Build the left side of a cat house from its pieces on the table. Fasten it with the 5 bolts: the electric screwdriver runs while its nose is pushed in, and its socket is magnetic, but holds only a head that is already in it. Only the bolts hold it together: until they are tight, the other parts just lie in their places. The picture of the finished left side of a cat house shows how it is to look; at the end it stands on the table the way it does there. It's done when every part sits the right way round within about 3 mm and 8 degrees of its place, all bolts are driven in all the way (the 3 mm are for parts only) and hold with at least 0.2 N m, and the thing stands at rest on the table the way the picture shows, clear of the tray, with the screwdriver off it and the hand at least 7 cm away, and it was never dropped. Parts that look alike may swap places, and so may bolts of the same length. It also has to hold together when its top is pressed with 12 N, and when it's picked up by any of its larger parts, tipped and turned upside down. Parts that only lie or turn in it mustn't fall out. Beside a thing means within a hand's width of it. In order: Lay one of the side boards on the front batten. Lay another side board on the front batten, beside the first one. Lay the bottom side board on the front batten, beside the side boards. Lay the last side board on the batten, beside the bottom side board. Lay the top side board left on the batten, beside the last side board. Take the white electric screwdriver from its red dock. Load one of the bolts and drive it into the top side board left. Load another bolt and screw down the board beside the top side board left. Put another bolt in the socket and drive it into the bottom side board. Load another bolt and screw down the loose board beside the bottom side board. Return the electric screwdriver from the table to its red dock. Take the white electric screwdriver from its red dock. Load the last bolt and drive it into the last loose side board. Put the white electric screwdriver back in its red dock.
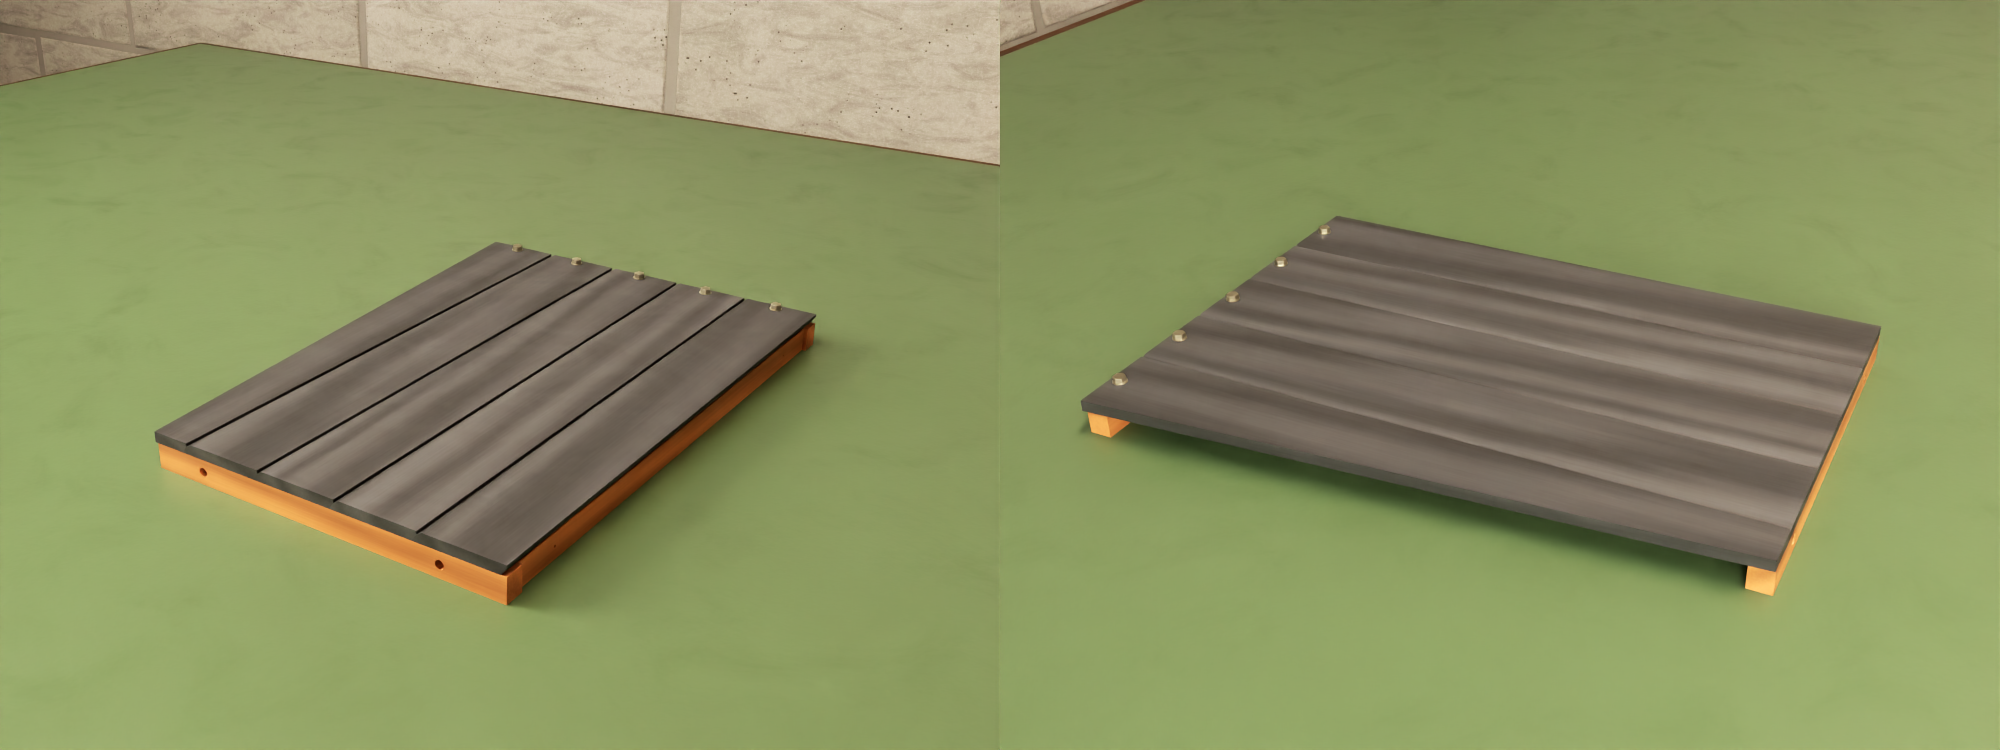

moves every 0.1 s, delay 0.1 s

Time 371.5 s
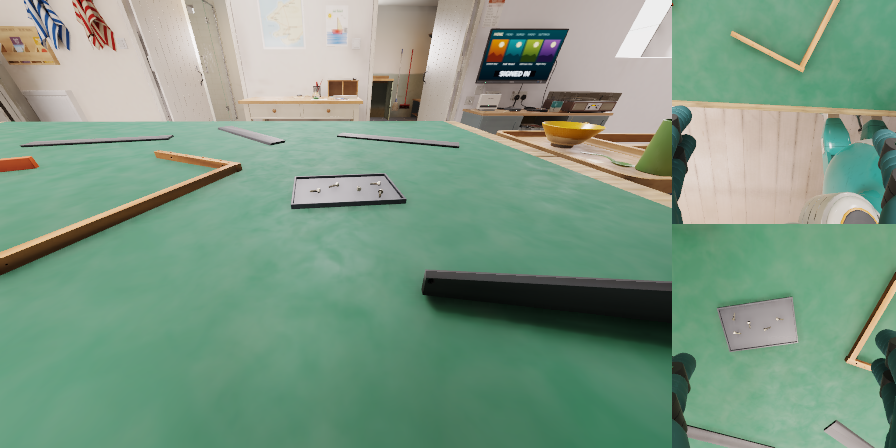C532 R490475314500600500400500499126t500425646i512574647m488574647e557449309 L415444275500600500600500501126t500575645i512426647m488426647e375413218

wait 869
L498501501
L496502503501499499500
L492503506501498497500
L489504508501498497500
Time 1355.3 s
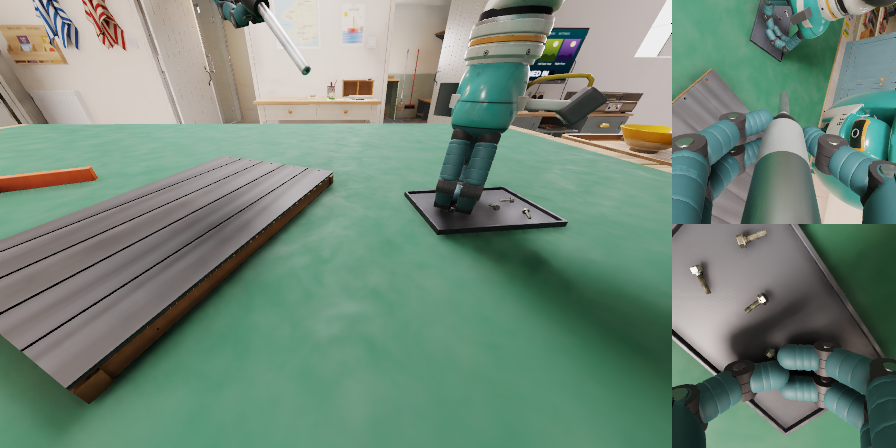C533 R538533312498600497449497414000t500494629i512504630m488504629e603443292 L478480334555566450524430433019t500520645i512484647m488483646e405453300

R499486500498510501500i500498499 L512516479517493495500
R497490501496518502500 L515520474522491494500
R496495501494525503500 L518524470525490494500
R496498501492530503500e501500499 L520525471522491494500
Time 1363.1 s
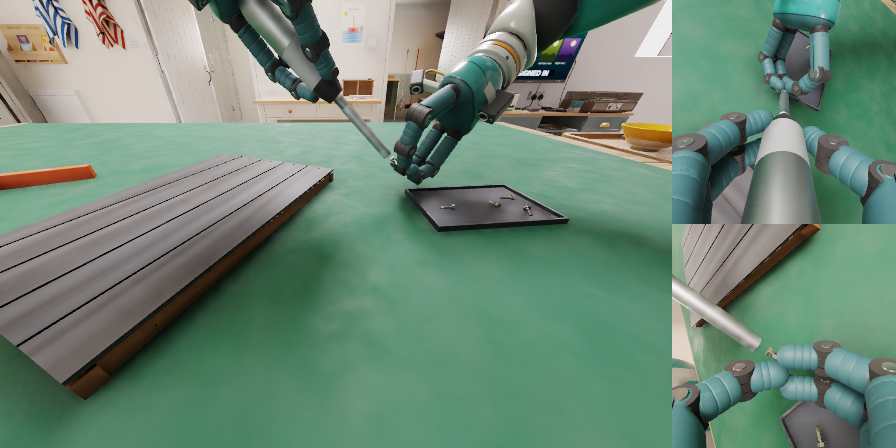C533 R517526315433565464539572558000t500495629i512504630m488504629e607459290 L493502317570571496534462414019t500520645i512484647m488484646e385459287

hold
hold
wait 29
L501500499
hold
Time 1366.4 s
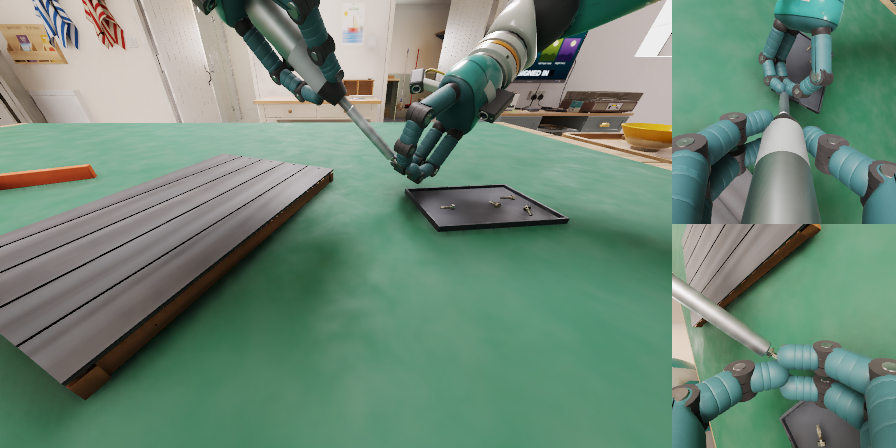C533 R517526315433565464539572558000t500495629i512504630m488504629e607459290 L494503317571571496534461414019t500520645i512484647m488484646e385460287

L501500500
Rt500502499m500498500
Ri500498499m500498499
Rt500503498i500497499m500497499
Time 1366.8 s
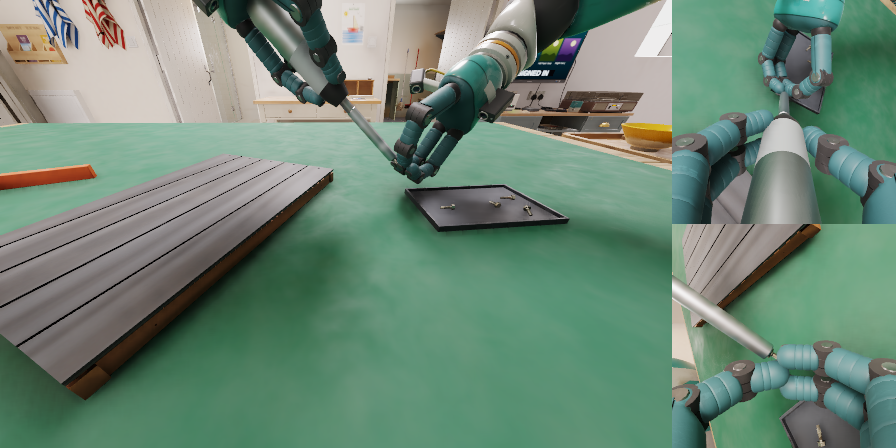C533 R517526315433565464539572558000t500495629i512504630m488504630e607459290 L494503317571571496534461414019t500520645i512484647m488484646e385460287

hold
Rt500504498
Rt500503498
Rt500502499i500498499m500499499
hold
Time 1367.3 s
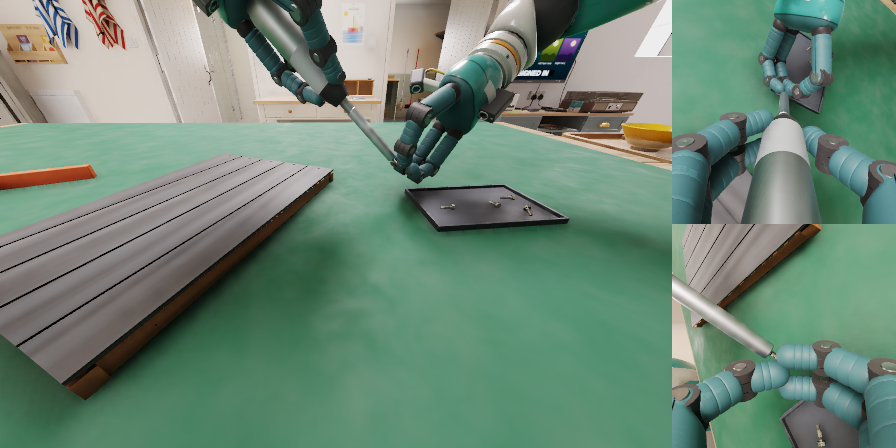C533 R517526315433565464539572558000t500495629i512504630m488503630e607459290 L494503317570571496534461414019t500520645i512484647m488484646e385460287

hold
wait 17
R500501500
Rt500500499i500500499m500501500
Rt500496500i500505500m500505500
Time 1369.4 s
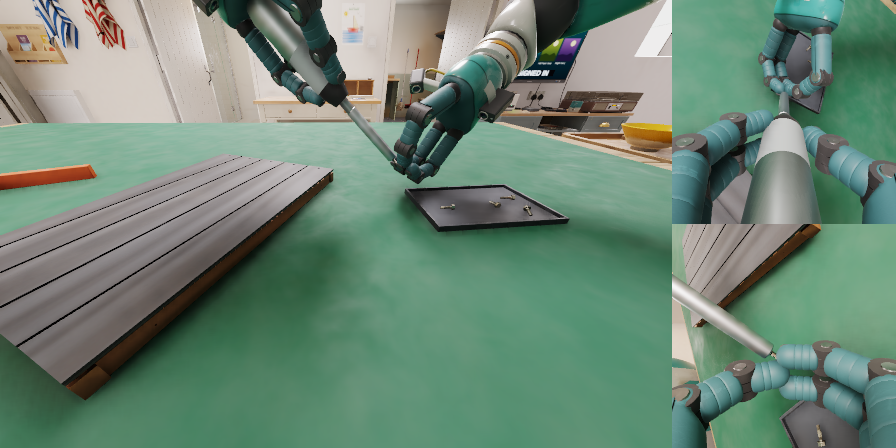C533 R517526315433565464539572558000t500495629i512504630m488504630e607459290 L494503317570571496534462414019t500520645i512484647m488484646e385460287

Rt500492501i500509501m500508501
Rt500492501m500508501
hold
hold
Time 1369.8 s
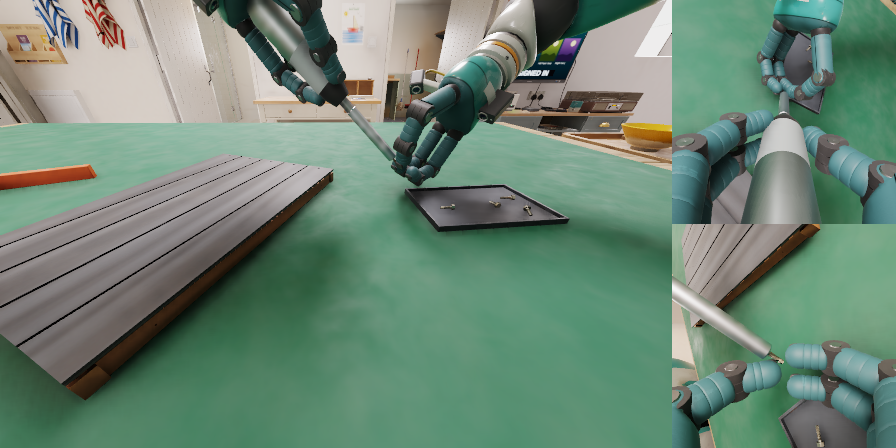C533 R517527315433565464539572558007t500487629i512511631m488511631e607459290 L494503317571571496534461414019t500520645i512484647m488484646e385460287

hold
hold
hold
hold
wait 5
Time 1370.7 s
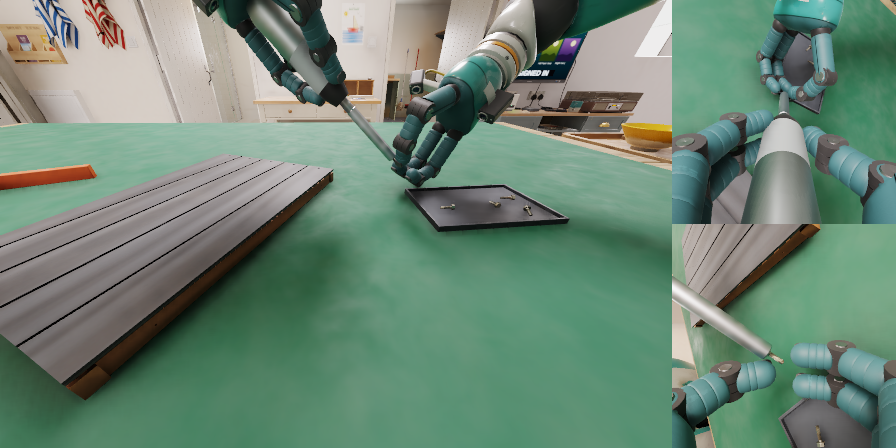C533 R517526315433565464539572558010t500486629i512513631m488513631e607459290 L494503317571571496534461414019t500520645i512484647m488484646e385460287

hold
hold
hold
hold
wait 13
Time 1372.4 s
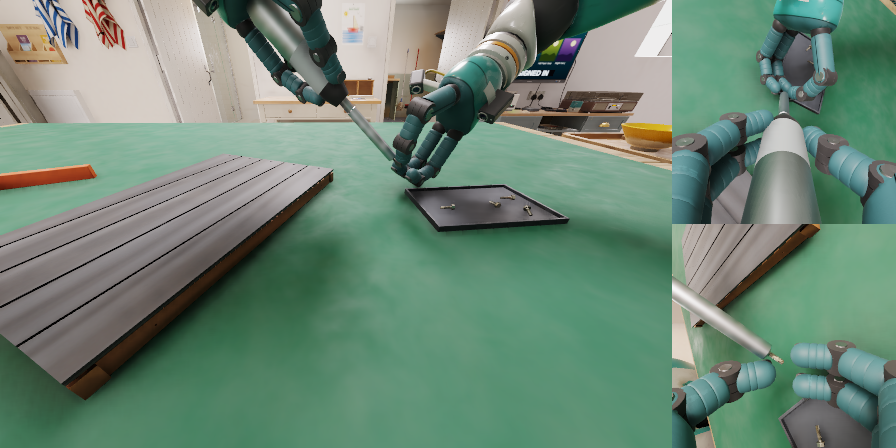C533 R517526315433565464539572558010t500486629i512513631m488513631e607459290 L494503317571571496534461414019t500520645i512484647m488484646e385460287

Lm500526487
hold
hold
hold
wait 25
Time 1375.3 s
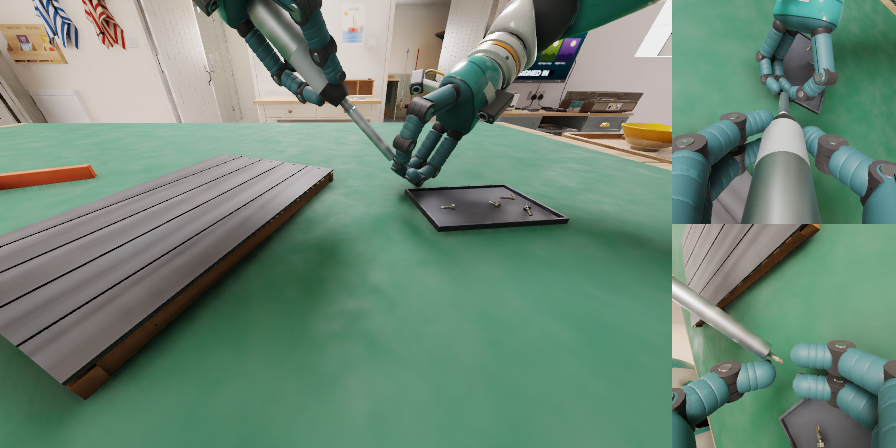C533 R517526315433565464539572558010t500486629i512513631m488513631e607459290 L494503317571571496534461414019t500520645i512484647m488484646e385460287

hold
hold
hold
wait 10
R503503499501500499500 L496496501
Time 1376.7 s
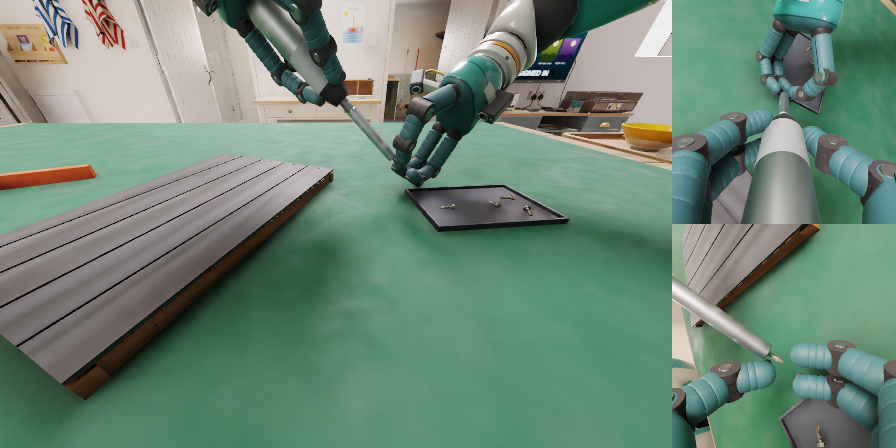C533 R517526315433565464539572558010t500486629i512513631m488513631e607459290 L494503317571571496534461414019t500520645i512484647m488484646e385460287

R508507498503498499500 L491492502500500501500
R512505498508493499500 L484490506501501505500
R514499499514488498500 L478490513501502510500
R514495499519484497500 L472491519502503514500
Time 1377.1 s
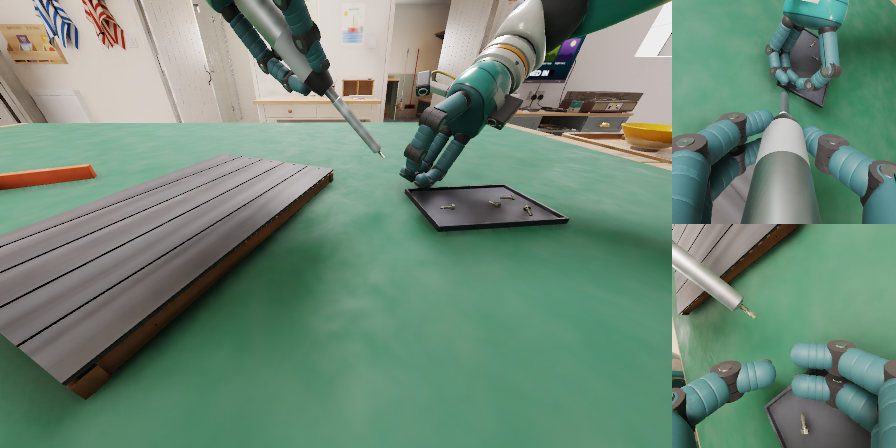C533 R521528314438571466534563569010t500486629i512513631m488513630e609458288 L488499320565576496536465413019t500520645i512484647m488484646e384457286

R515493498522480496500 L467491523503503517500
R516492497523478495500 L464491525503504520500e510481505
R516493497522477495500e506485492 L462491527503504521500
R516495497521476494500 L463492528503504520500
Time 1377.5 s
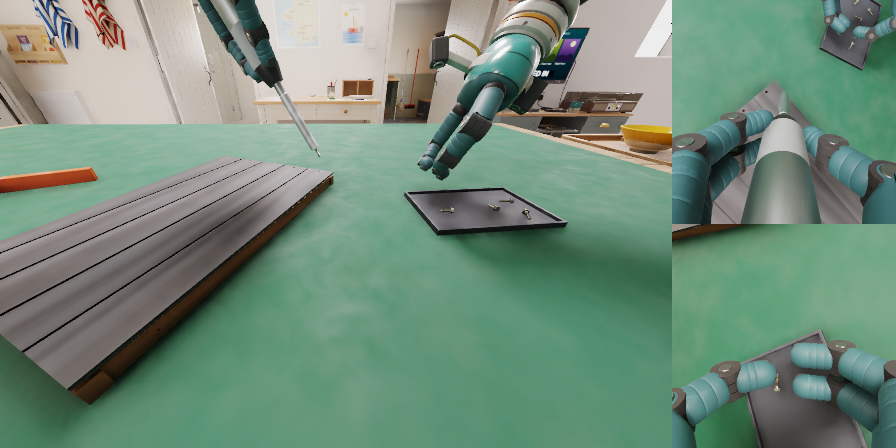C533 R532523314453585476512534593010t500486629i512513631m488513631e614448284 L475493333542591497538479410019t500520645i512484647m488484646e391447290

R517498496519476493500 L464496527502504520500
R516494497518475492500 L465492527503504520500
R516496496517474491500 L466493525503504520500e516485508
R516496496516474491500 L470498521503503518500
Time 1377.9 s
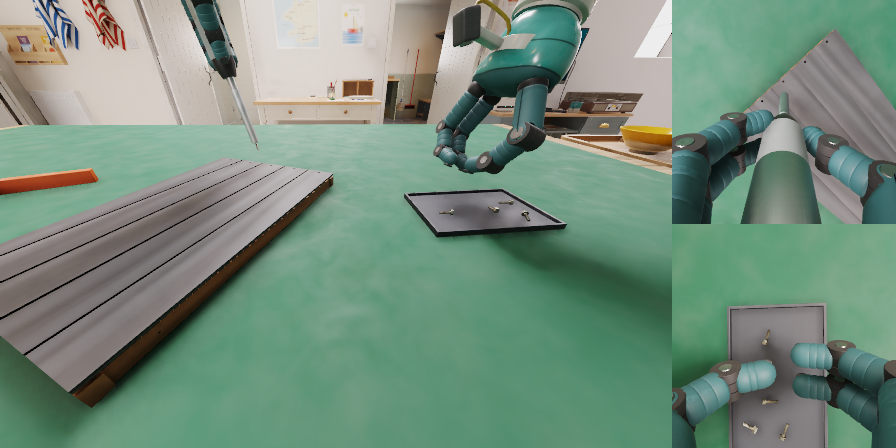C533 R539522312471595486477508597010t500486629i512513631m488513631e616445282 L459492344514599498536493407019t500520645i512485647m488484646e397443294

R516497498514473490500 L476505518503502514500
R517500497512473489500 L485513511501502509500
R515499497511473489500 L494511504501501504500
R513506497509477490500 L499508500
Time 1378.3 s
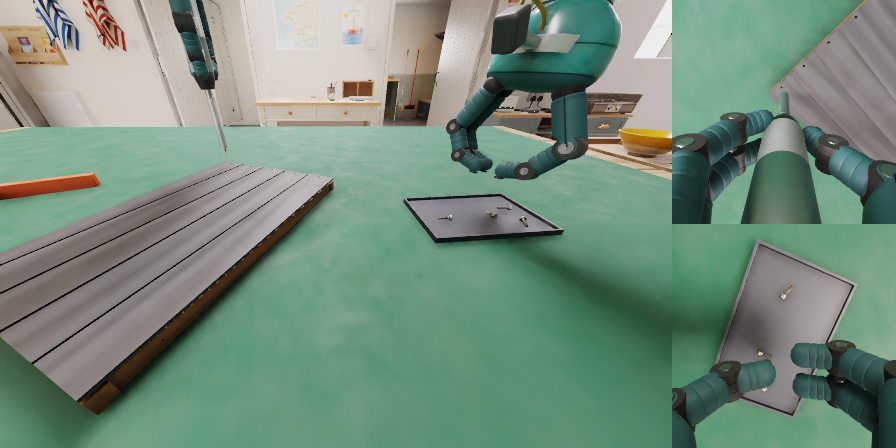C532 R547524314490599497440496580010t500486629i512513631m488513631e617444283 L452498351501600501535500406019t500520645i512485647m488484646e400445296

R509517498507483492500
R505521499504491496500
R502518500
R500511500500499499500
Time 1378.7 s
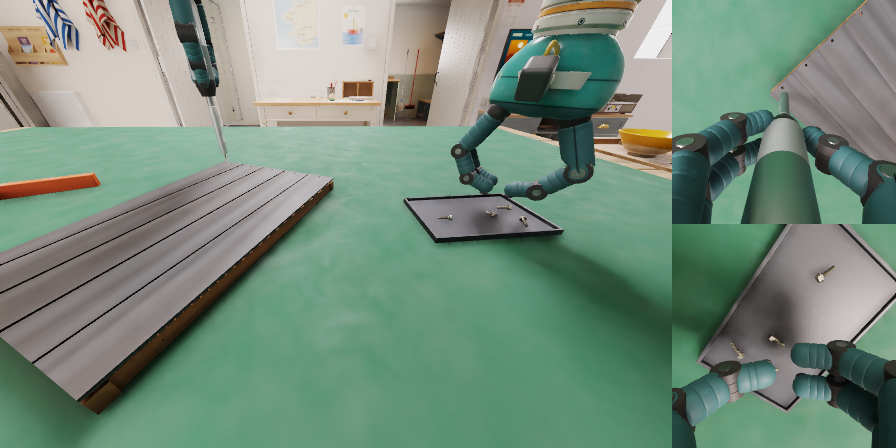C532 R550531314497600502428496569010t500486629i512513631m488513631e616447285 L452499351500600501535501406019t500520645i512485647m488484646e400445296

hold
R500500499500500500500
hold
R500500500
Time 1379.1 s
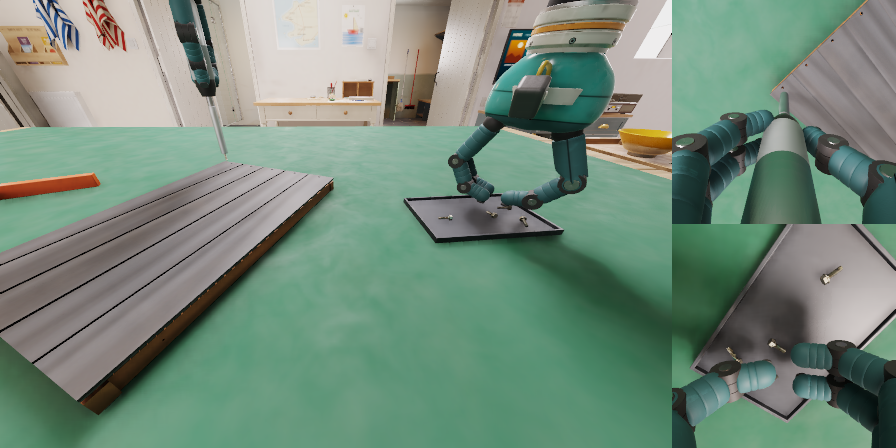C532 R550532313498600503427496568010t500486629i512513631m488513631e616447285 L452499351500600501535501406019t500520645i512485647m488484646e400445296

hold
L500500500
hold
hold
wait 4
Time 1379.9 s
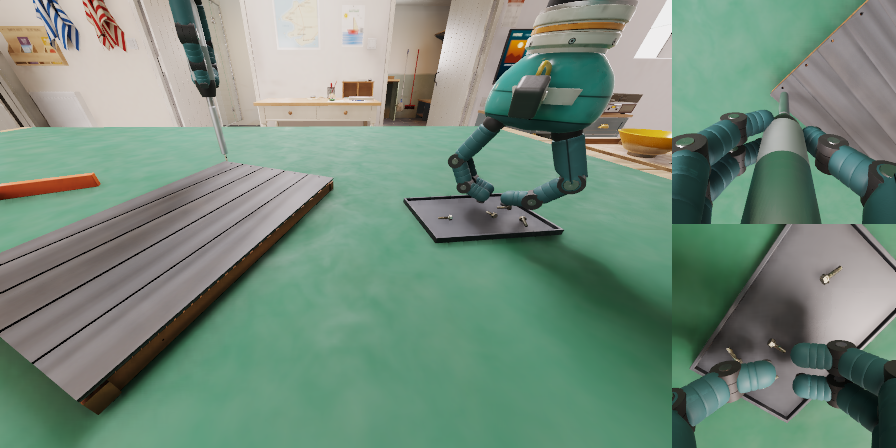C532 R550532314497600502427496569010t500486629i512513631m488513631e616448285 L452499351500600501535501406019t500520645i512485647m488484646e400445296

hold
hold
hold
hold
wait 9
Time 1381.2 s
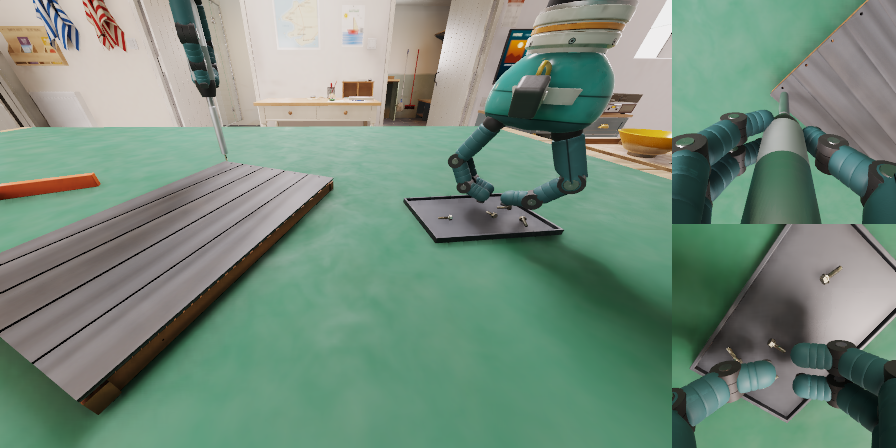C532 R550532314497600502427496569010t500486629i512513631m488513631e616448285 L452499351500600501535501406019t500520645i512485647m488484646e400445296

hold
hold
hold
hold
hold
